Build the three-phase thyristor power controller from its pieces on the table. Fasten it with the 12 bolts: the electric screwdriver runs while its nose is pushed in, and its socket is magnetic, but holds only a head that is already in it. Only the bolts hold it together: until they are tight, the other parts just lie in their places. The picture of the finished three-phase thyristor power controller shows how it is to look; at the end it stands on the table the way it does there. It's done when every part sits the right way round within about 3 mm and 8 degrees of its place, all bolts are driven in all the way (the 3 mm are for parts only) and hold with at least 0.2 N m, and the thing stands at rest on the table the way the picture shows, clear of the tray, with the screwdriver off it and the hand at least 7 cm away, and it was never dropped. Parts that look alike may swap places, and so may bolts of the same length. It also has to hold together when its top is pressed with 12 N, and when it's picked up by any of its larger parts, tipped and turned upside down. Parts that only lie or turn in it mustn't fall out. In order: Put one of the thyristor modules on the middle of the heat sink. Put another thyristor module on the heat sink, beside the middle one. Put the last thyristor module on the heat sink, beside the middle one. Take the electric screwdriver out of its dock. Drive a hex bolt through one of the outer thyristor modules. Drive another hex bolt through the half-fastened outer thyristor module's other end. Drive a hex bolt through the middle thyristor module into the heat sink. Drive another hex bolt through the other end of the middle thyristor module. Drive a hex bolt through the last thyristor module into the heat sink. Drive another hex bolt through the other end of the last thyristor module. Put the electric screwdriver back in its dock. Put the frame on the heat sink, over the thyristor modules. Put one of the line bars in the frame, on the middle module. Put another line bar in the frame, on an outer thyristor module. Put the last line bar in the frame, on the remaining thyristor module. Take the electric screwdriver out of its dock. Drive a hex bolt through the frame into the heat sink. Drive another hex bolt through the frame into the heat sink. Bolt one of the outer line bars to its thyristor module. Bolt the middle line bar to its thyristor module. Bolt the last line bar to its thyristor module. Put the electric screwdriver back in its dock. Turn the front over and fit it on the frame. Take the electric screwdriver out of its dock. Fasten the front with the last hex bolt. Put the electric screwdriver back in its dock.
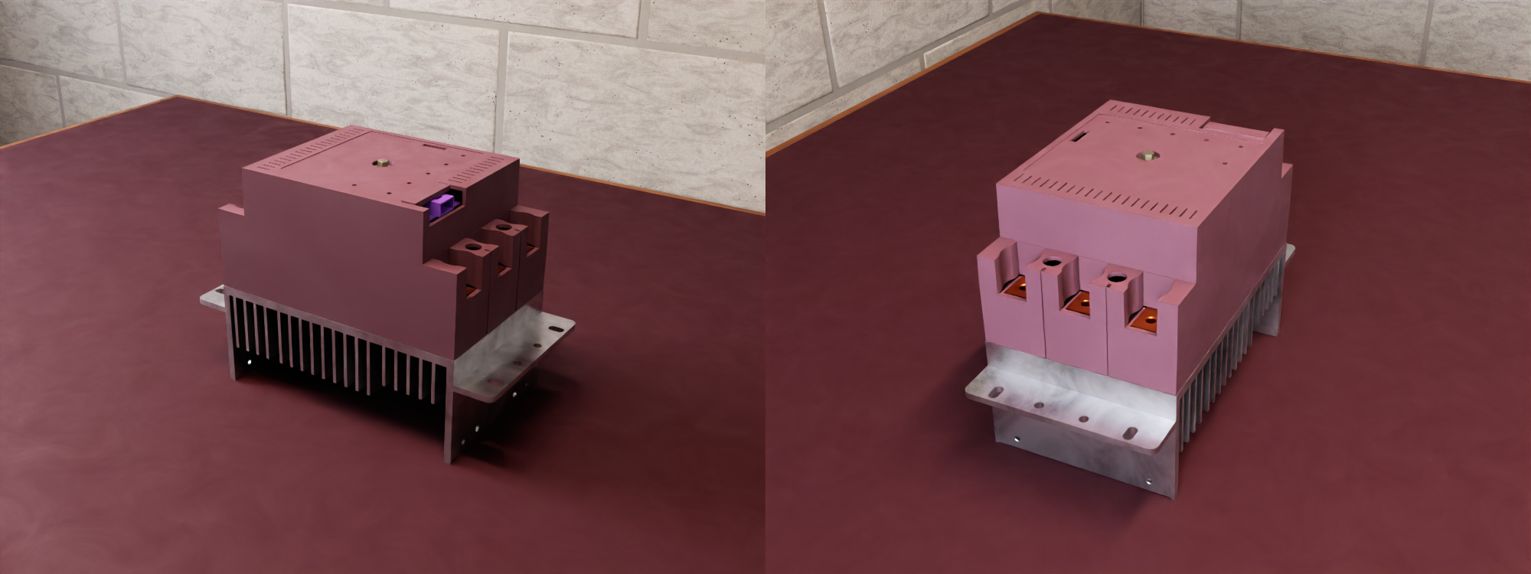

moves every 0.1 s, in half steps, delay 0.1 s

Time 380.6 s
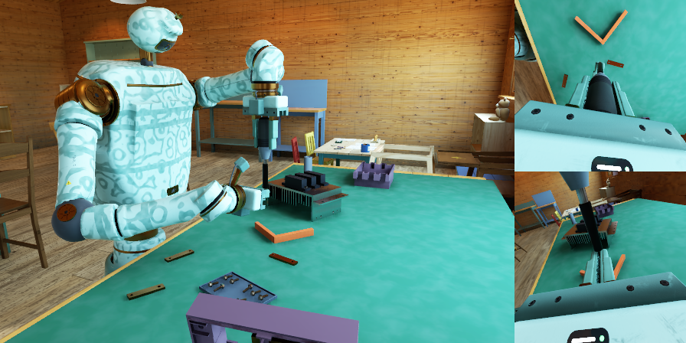C513 R503571490557518580581500442004e400569441 L503541490499600499577500436037e505495562

hold
hold
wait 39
R498498501500500500514
R498498501500500500510
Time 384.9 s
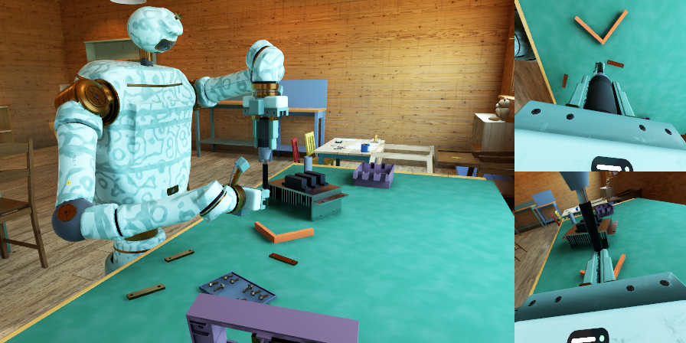C513 R503571490557518580581500442004e400569441 L503541490499600499577500436037e505495562

hold
hold
hold
R496498495
R490498487498500501500
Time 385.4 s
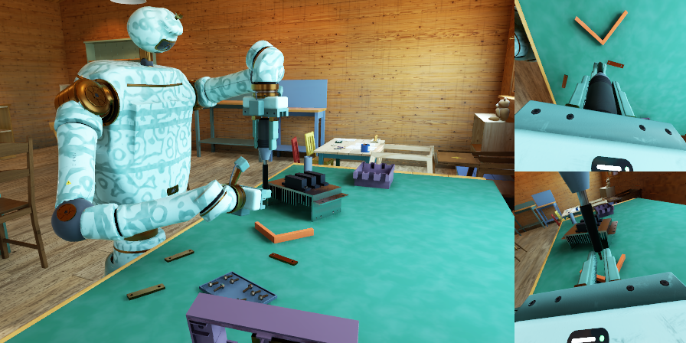C513 R503571490557518580581500442014e400569441 L503541490499600500577500436037e505495562

R483502475493500505500
R477510462488500512500 L499496503
R474520450479500522500 L503496512
R473530446471502530496 L508494529
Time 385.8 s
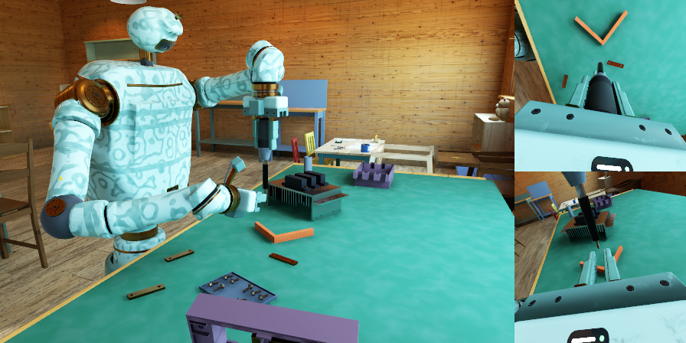C513 R499573483556527578581501442014e397565437 L503541490499600500577500436037e505495562

R471536447467504534500 L514494553
R470540445463504535500 L520492572
R469540444463504535500 L525492585
R470540439463506535500 L529494592
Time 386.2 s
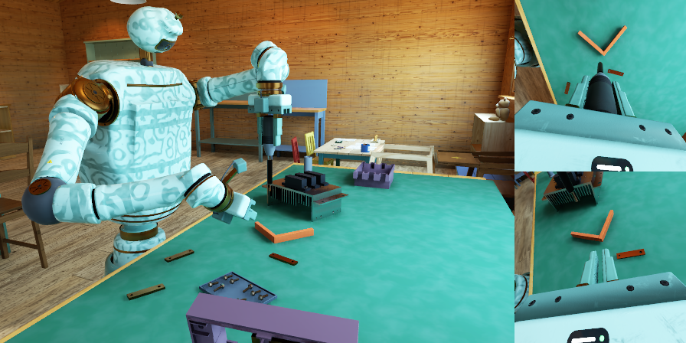C513 R493581471546560566579507438009e395554427 L507540503500600499577499436037e511494573

R471540436461508536500 L532496595e523508590
R470538435460508534500 L535496596
R470536435460508534500 L535496596
R469534437462508534500 L532496595
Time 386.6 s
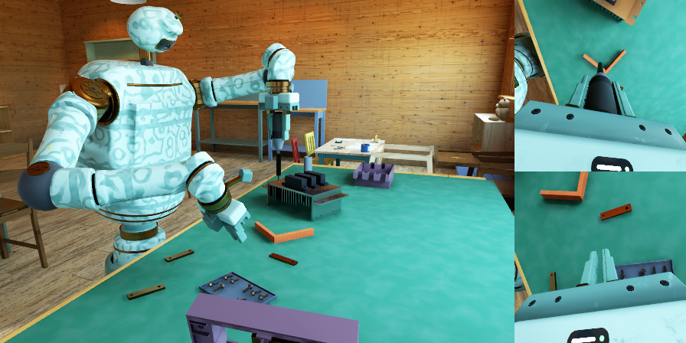C513 R486590456530586542572509431009e397545423 L515540524500600499577500436037e516495593

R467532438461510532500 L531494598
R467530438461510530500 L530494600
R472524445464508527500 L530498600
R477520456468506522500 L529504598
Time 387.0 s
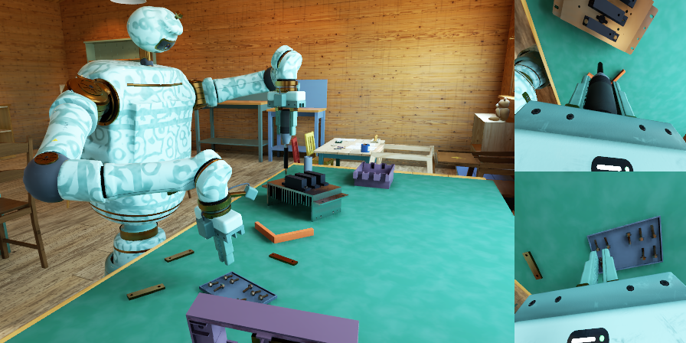C513 R478597442510599514565504424009e401540421 L522539545500600499577500436037e516497614

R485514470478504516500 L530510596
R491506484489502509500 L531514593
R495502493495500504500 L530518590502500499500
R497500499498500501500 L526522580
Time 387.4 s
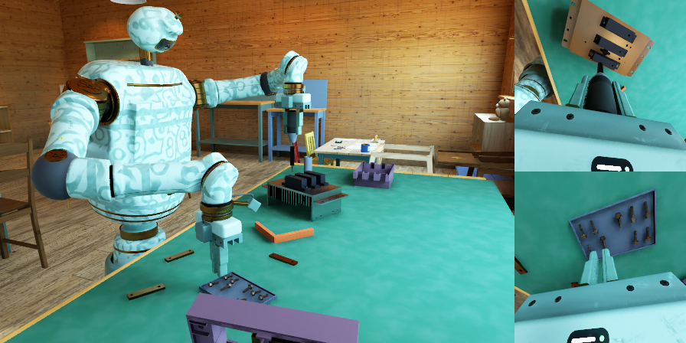C513 R476600436499600500563500422009e405539422 L529542566500600499577500436037e511501633

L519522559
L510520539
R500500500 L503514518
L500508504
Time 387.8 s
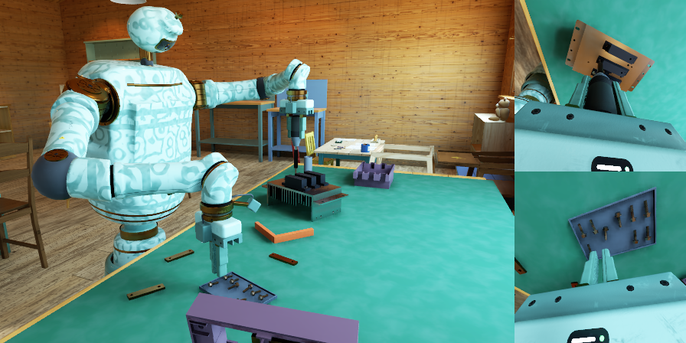C513 R475600436499600500563500422009e405539422 L533548577500600500577500436037e506506643

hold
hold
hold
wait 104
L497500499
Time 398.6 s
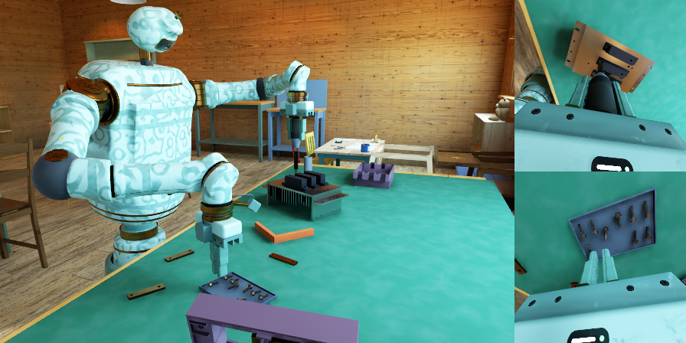C513 R476600436499600500563500422009e405539422 L533549577500600500577500436037e506506643

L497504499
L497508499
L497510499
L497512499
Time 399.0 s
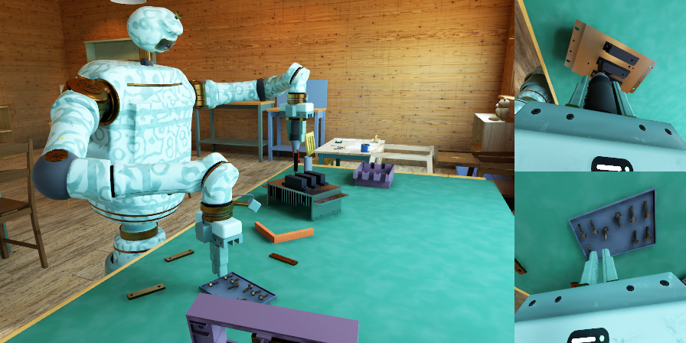C513 R476600436499600500563500422009e405539422 L533551577500600500577500436037e506507643

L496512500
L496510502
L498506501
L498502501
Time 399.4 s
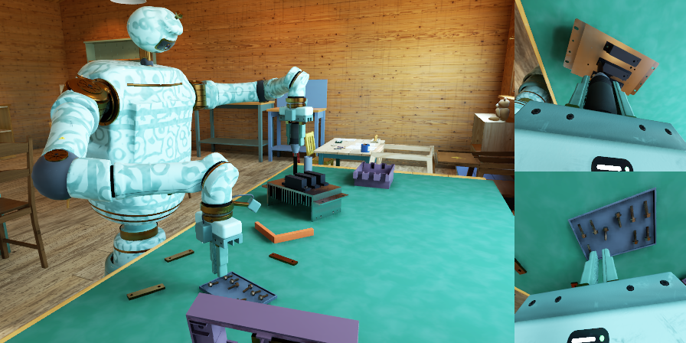C513 R476600436499600500563500422009e405539422 L532554577500600500577500436037e506508644

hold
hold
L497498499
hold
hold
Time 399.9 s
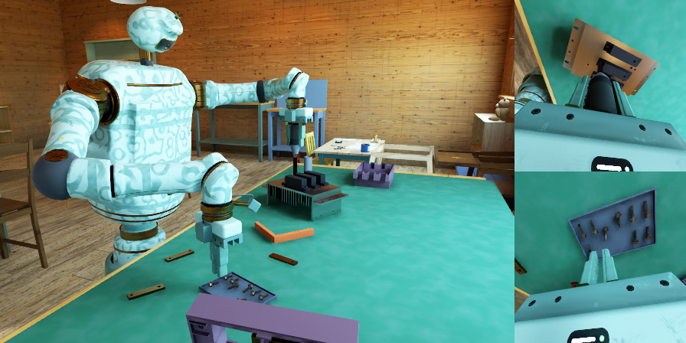C513 R476600436499600500563500422009e405539422 L532554577500600500577500436037e506509644

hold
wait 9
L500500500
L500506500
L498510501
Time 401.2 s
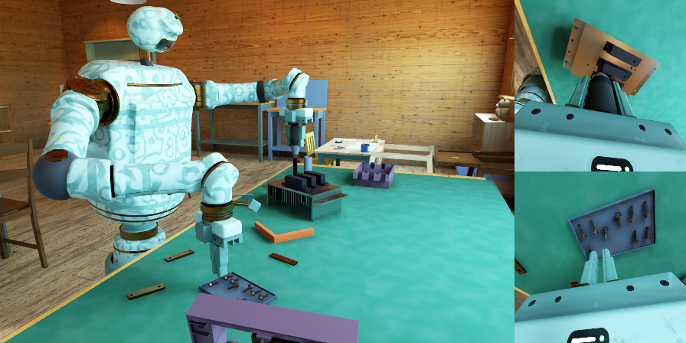C513 R476600436499600500563500422009e405539422 L532555577500600500577500436037e506509644

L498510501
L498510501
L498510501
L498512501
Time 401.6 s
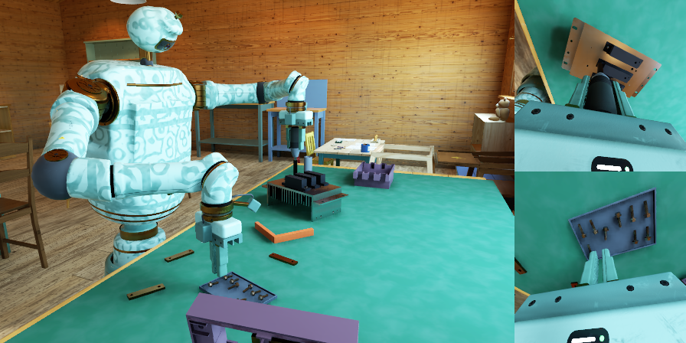C513 R475600436499600500563500422009e405539422 L532557577500600500577500436037e506510644

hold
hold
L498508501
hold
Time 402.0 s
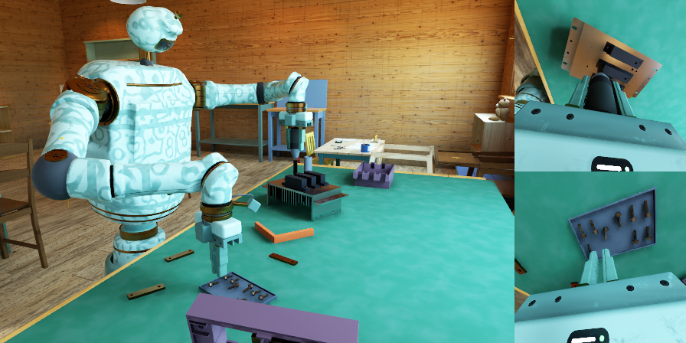C513 R475600436499600500563500422009e405539422 L532558577501600500577500436037e506511644

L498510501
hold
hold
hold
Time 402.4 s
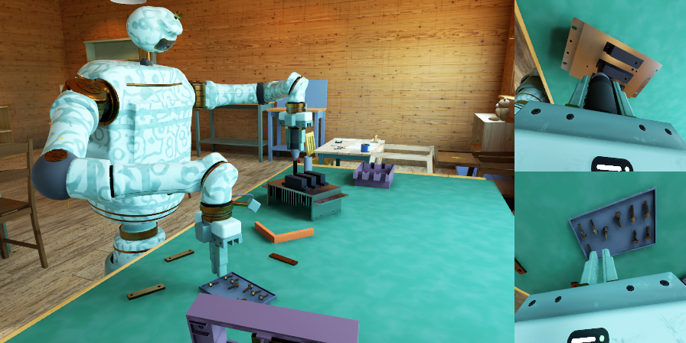C513 R475600436499600500563500422009e405539422 L532558577501600500577499436037e506511644

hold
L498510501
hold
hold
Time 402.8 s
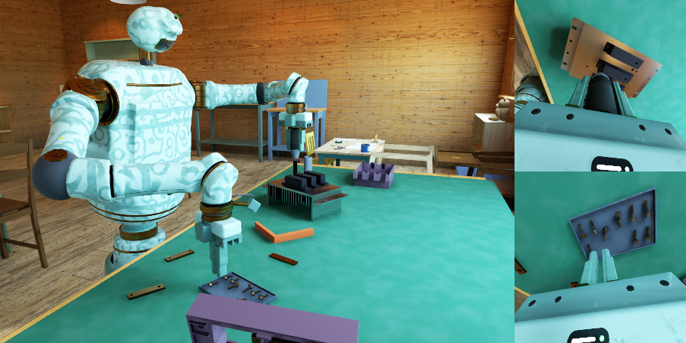C513 R475600436499600500563500422009e405539422 L532558577501600500577499436037e506511644

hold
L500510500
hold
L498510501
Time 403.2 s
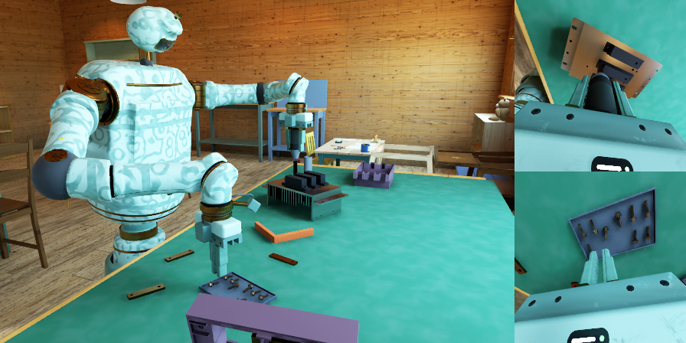C513 R475600436499600500563500422009e405539422 L532558577500600500577500436037e506511644

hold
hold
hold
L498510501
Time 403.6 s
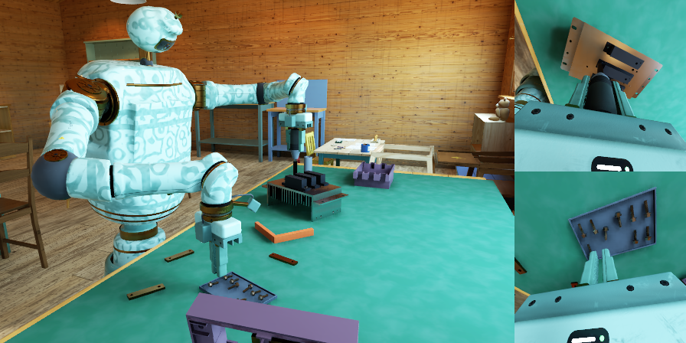C513 R475600436499600500563500422009e405539422 L532559577501600500577500436037e506511644

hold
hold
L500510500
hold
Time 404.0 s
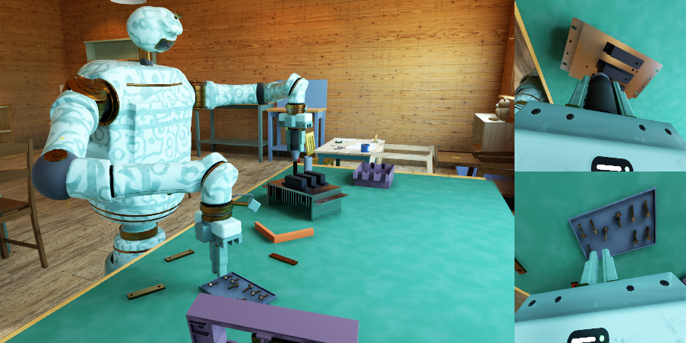C513 R475600436499600500563500422009e405539422 L532559577501600500577500436037e506511644

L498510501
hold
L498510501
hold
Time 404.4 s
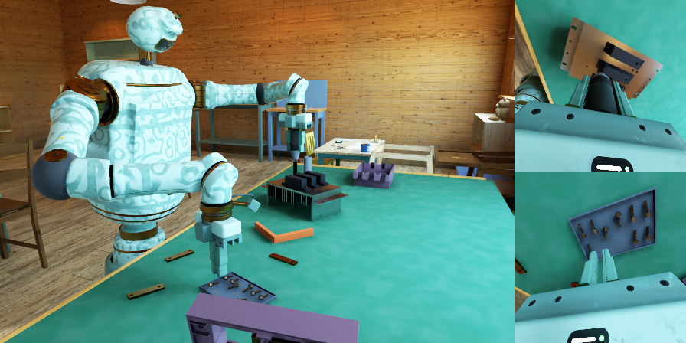C513 R475600436499600500563500422009e405539422 L532559577501600500577500436037e506511644

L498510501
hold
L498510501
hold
